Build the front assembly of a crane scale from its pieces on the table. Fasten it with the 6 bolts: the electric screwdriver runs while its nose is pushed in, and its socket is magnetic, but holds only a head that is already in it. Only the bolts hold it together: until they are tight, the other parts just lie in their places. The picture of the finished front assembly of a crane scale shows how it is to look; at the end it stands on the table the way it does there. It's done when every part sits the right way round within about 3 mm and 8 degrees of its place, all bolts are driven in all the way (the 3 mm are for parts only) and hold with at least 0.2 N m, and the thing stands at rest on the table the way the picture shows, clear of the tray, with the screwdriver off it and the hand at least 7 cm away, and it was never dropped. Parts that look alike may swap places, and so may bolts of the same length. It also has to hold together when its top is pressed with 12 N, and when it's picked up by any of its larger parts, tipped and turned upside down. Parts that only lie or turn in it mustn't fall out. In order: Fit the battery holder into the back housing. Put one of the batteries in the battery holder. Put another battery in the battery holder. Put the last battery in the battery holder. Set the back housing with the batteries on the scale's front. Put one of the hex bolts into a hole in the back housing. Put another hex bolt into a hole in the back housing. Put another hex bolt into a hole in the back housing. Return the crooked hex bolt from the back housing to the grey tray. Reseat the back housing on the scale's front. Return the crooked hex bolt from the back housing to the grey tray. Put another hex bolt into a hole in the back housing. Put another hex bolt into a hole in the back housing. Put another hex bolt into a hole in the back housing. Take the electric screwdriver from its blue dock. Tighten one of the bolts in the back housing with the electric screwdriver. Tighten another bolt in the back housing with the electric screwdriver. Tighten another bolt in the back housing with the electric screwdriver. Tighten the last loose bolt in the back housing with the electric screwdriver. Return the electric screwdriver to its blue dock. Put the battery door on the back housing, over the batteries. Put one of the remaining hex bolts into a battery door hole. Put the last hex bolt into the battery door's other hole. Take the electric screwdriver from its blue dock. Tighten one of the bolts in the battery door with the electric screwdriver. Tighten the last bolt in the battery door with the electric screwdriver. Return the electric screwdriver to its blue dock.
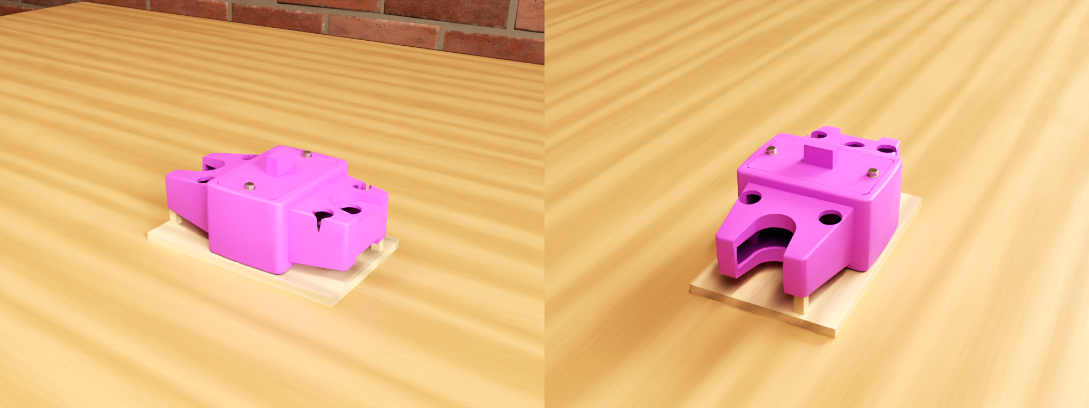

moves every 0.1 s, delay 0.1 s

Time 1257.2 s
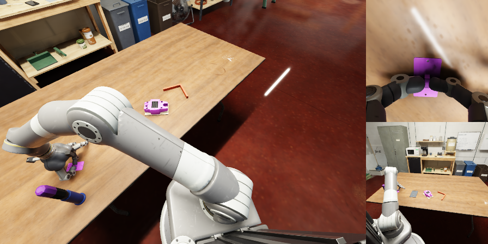C556 R369682309500600501486499599004t500485657i530617663m500512660r470617663e456567299

R500501499i500493505r500496503
Rt500502499i500492505m500496498r500496503
Ri500492505r500497502
Ri500492505
Rr500497502
Rr500495503
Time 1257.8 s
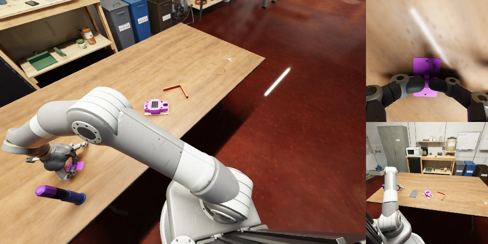C556 R369682309500600503486497599004t500484657i530612667m500512660r470613666e456566298

hold
Rr500494504
Rr500493504
hold
Ri500493504r500493504
Rr500492505
hold
Rr500492505
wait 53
R501501499
R504494501
R507484505
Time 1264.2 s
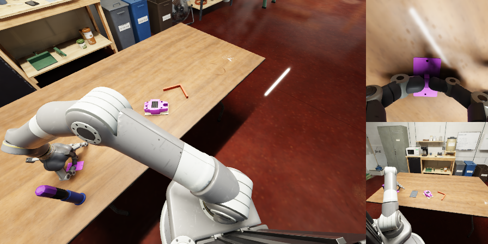C556 R369682309500600503486497599004t500484657i530609668m500512660r470610668e456566298

R511471511i500496503
R513463514499501500500
R519464518500504500500
R523469523500507500500
R528480529500512500500
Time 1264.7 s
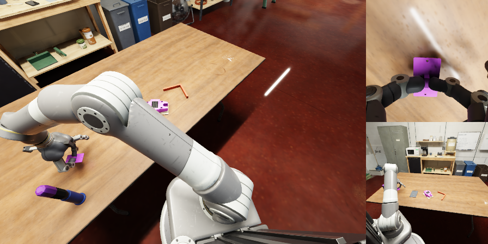C556 R376667315500600502488498599004t500484657i530603672m500512660r470603672e465556299

R531491531501517500500
R533499532501519500500
R534501533501519500500
R535502534501519499500
R534502533501519499500
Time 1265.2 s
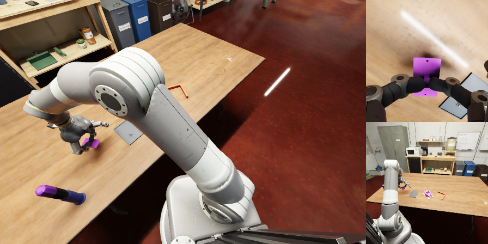C556 R395662334500600504523496597004t500484657i530603672m500512660r470603672e478546302

R534501533502519500500
R535500532502519500500
R534501532501519499500
R532502532501519499500
R532502532502519499500
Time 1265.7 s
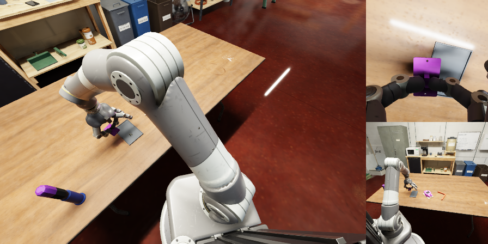C556 R414663352502600506557494582004t500484657i530603672m500512660r470603672e485542305

R533501532502519499500
R533501533502519500500
R533501533502518499500
R533500533501518499500
R532500534501519499500
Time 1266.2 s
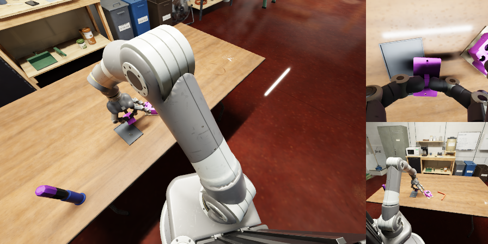C556 R433663370505600507583491555004t500484657i530603672m500512660r470603672e489542308

R532501535502519499500
R532501533502519499500
R532501531501518499500
R530501529501517499500
R525501525501514499500
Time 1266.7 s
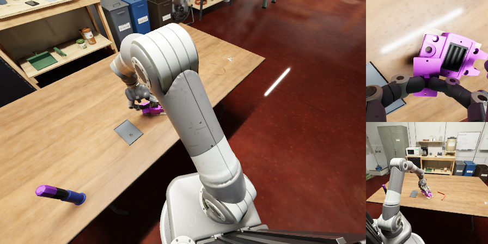C556 R449664386509599507596490525004t500484657i530603672m500512660r470603672e491543314

R520501519501511499500
R514500514501508499500e503503509
R508500508500505499500
R504500504
hold
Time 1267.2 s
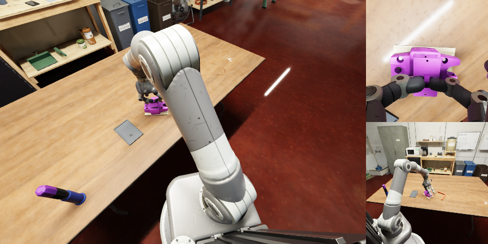C556 R458664396512599505599488505004t500484657i530603672m500512660r470603672e492546319

R500500500
hold
hold
hold
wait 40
R500504501500500501500
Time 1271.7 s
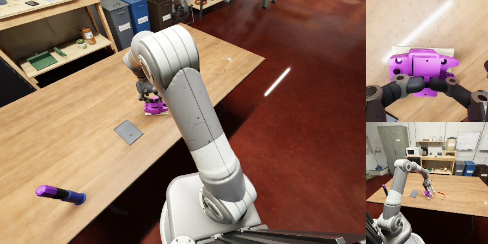C556 R458665396512599505599488505004t500484657i530603672m500512660r470603672e492546319

R500509501
R500509501501500501500
R500505501
R500502500
R500503500
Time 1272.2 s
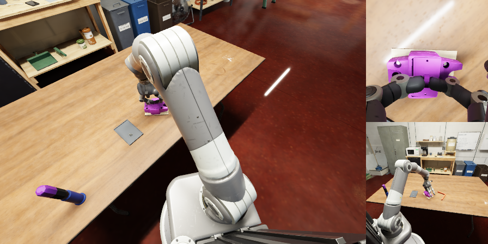C556 R458668397511599506599489505004t500484657i530603672m500512660r470603672e491547320

R500502498
R500500497
R500499497
R500500497
hold
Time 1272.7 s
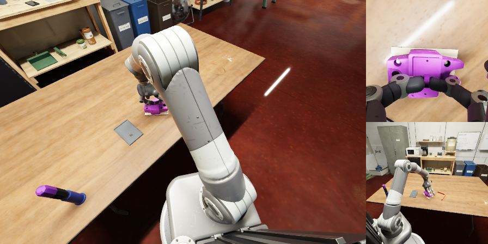C556 R458669396511599506599489505004t500484657i530603672m500512660r470603672e491547319

R498500499
R497500499
R497500499
R499501499498500502500m500496499
R500502500496500506500
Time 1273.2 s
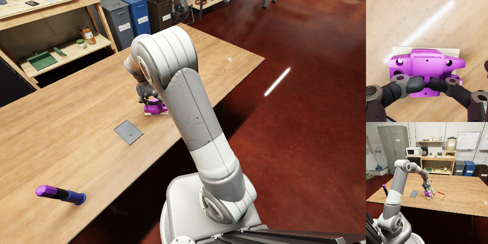C556 R457669395510599505599490505004t500484657i530603672m500512660r470603672e492547320

R500503501496500507500
R500502500497500506500m500496498
R500501500498500504500
hold
hold
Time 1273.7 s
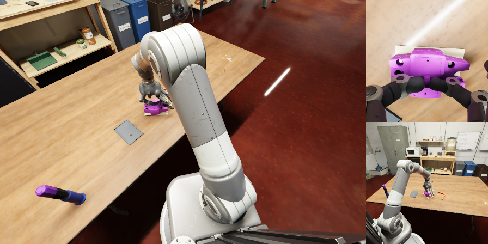C556 R457670395501600500600499506004t500485657i530603672m500512660r470603672e495547322

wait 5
Rm500498499
Rt500501500m500499500
Rt500499500m500501500
Rt500497500m500502500
Rt500495500m500504500
Rm500504500
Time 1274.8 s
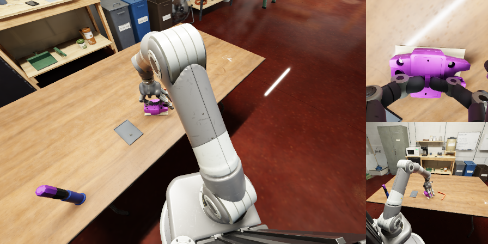C556 R457670395501600500600499506007t500484657i530603672m500514660r470603672e496547323

Rt500498500
hold
hold
hold
R500497499t500494500i500507496m500506500r500507496
R500489499501500500500t500491501i500514491m500509500r500514491
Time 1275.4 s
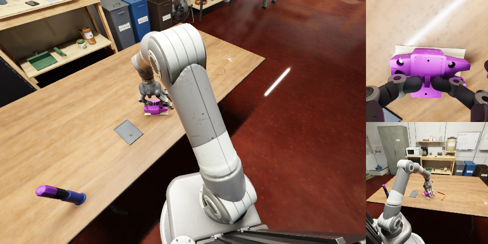C556 R457669395501600500600499505016t500479657i530604672m500519660r470604672e496547322

R501482499504500500500i500516489r500516489
R501480498507500501500i500513490r500513490
R500482498508499502500i500508493r500508493
R500487498507500501500i500505496r500505496
R501493499505500500500i500503497
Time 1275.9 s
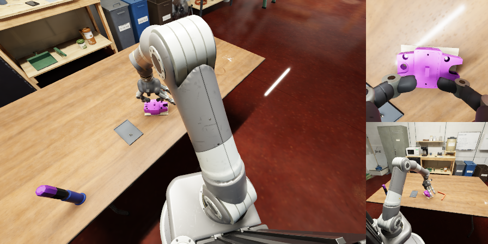C556 R457661395499599511600501506031t500472658i530622659m500526660r470622659e498541315

R500498500r500501499
hold
Rr500501499
Ri500501500r500504496
hold
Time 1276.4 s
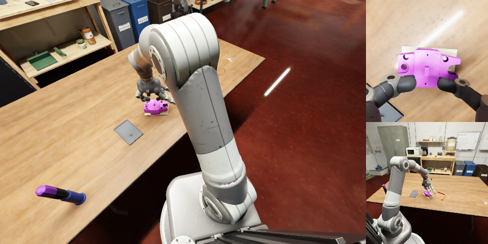C556 R457660395499599514600500506032t500471658i530625656m500526660r470622659e499539313

hold
hold
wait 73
R500499499t500504500m500496500r500503497
R497499495499495500500t500502499i500499500m500497499r500502498
R492499490499488500500t500503499i500496504m500496498r500499501
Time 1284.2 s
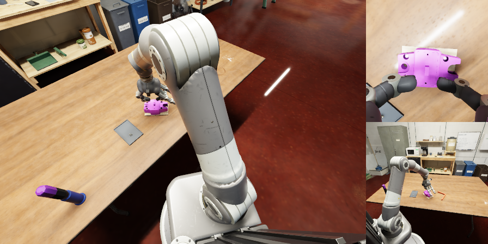C556 R457659394498599513600500509027t500473658i530624658m500524660r470621660e499539312

R488500483499480500500t500502499i500494505m500497499r500497503
R485500477498474500500i500495504r500496503
R483498475497472499500t500502500i500495504m500498500r500496503
R481499474497471499500i500494504m500498500r500496503
R480499474498470499500t500500501i500508493m500502501r500508493
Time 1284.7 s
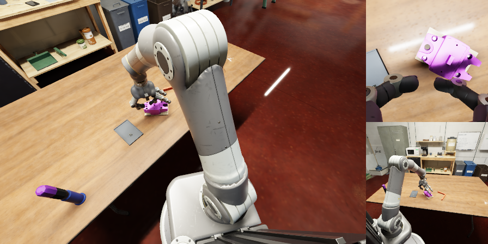C556 R448659382495600507584501555022t500475657i530615665m500520659r470616665e502537310

R480499475498470498500
R480499475498470498500m500502501
R480500473498470498500
R481499473498471498500
R481499474498471498500
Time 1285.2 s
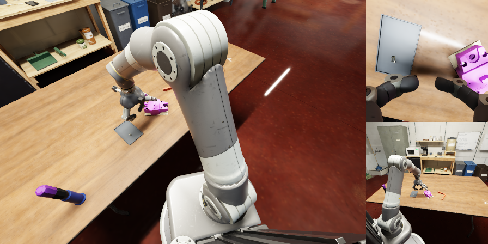C556 R438659369496600502544500590024t500475658i530624657m500522660r470624657e501537309

R480500475499470497500
R480502474499471497500
R482513476499475498500
R485526479500480499500
R490532485500489499500
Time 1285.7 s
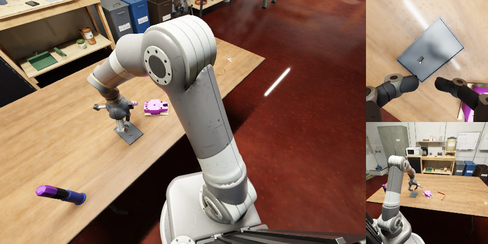C556 R427665355501600500488500599024t500475658i530624657m500522660r470624657e496539310

R495530491
R499523497500500500500
R499514498500500501500
R499507498
hold
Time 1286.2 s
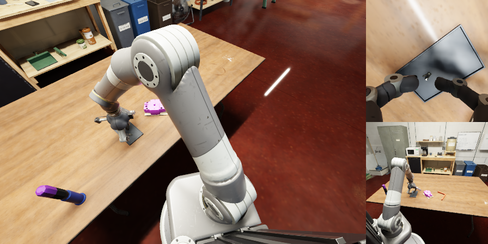C556 R426676352501600499485501599024t500475658i530624657m500522660r470624657e491543313

hold
hold
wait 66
R501500501500500502500t500506500m500495500
R504502501500501507500
R507505501500502512500m500495500
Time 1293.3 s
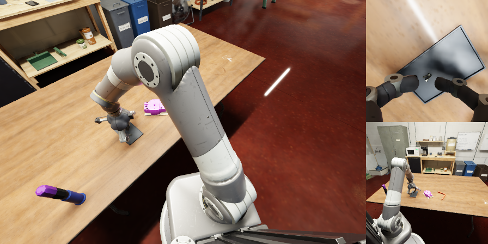C556 R426676352499600499485500599022t500476658i530624657m500521660r470624657e492543313

R508507501500503516500t500501499i500499501m500498499r500499501
R508507501500503517500t500501499i500493506m500497499r500493506
R507506501500502514500t500501499m500497499
R505506501500501510500t500502499i500492506r500492506
R502506501500501505500t500500501i500505495m500501501r500505495
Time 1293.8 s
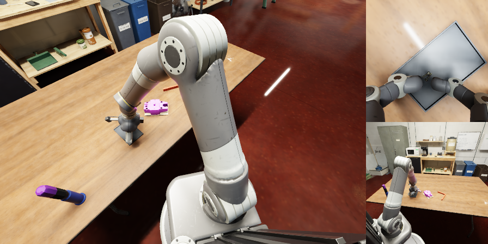C556 R428679353474597500490497599011t500481657i530620661m500516659r470619661e504540317

R501505500t500500501i500507494r500507494
hold
Rr500503498
hold
hold
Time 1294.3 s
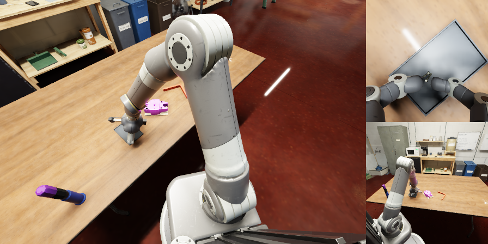C556 R429681353470595500491497600012t500481658i530624657m500516660r470625657e506540319

hold
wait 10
R500501500
R500503500
Re503504502
hold
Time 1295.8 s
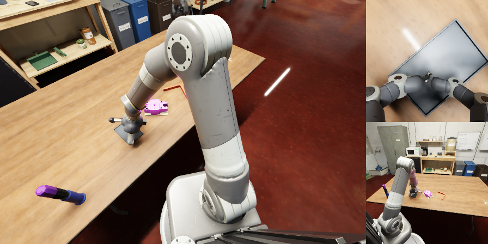C556 R429681353470595500491497600012t500481658i530624657m500516660r470625657e507540320

hold
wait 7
Rt500505500m500495500
hold
Rt500505500m500495500
Rt500504500m500495500
